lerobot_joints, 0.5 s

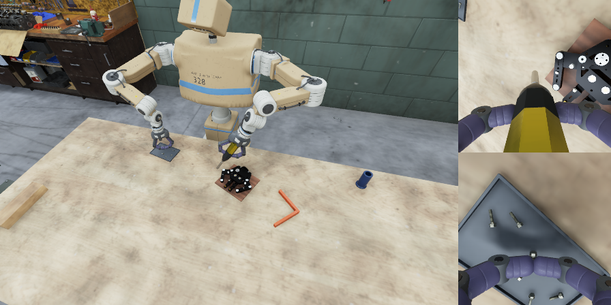R joints 85 33 -108 111 -72 -13 48, 329 -231 15, 0 0 -100, -49 87 0, 0, tips 0 -8 129, 0 5 130. L joints 95 47 -90 108 -62 9 79, 419 174 173, 13 -48 -87, -23 84 -50, 28, tips 0 23 130, 0 -21 130. Torso joints 471. Base. Camera 1049 408 916, -64 -23 -73, -29 96 -5
{"right_j1.pos": 85.4, "right_j2.pos": 32.8, "right_j3.pos": -107.8, "right_j4.pos": 110.9, "right_j5.pos": -71.7, "right_j6.pos": -12.6, "right_j7.pos": 47.9, "right_grip.pos": 0, "right_thumb_x.pos": 0.0, "right_thumb_y.pos": -7.9, "right_thumb_z.pos": 129.1, "right_index_x.pos": 0.0, "right_index_y.pos": 5.2, "right_index_z.pos": 129.8, "left_j1.pos": 94.8, "left_j2.pos": 47.1, "left_j3.pos": -90.5, "left_j4.pos": 108.2, "left_j5.pos": -61.9, "left_j6.pos": 8.9, "left_j7.pos": 79.0, "left_grip.pos": 22, "left_thumb_x.pos": 0.0, "left_thumb_y.pos": 23.2, "left_thumb_z.pos": 130.0, "left_index_x.pos": 0.0, "left_index_y.pos": -21.2, "left_index_z.pos": 130.0, "t1.pos": 470.6, "forward.pos": 0.0, "left.pos": 0.0, "turn_left.pos": 0.0}

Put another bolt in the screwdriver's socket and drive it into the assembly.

{"right_j1.pos": 85.4, "right_j2.pos": 33.2, "right_j3.pos": -107.5, "right_j4.pos": 109.5, "right_j5.pos": -71.8, "right_j6.pos": -12.0, "right_j7.pos": 101.3, "right_grip.pos": 0, "right_thumb_x.pos": 0.0, "right_thumb_y.pos": -4.2, "right_thumb_z.pos": 126.9, "right_index_x.pos": 0.0, "right_index_y.pos": -0.1, "right_index_z.pos": 126.7, "left_j1.pos": 77.4, "left_j2.pos": 49.3, "left_j3.pos": -89.2, "left_j4.pos": 122.6, "left_j5.pos": -39.4, "left_j6.pos": -7.7, "left_j7.pos": 78.9, "left_grip.pos": 10, "left_thumb_x.pos": 0.0, "left_thumb_y.pos": 8.0, "left_thumb_z.pos": 121.6, "left_index_x.pos": 0.0, "left_index_y.pos": 2.5, "left_index_z.pos": 115.6, "t1.pos": 471.8, "forward.pos": 0.0, "left.pos": -0.2, "turn_left.pos": 0.0}
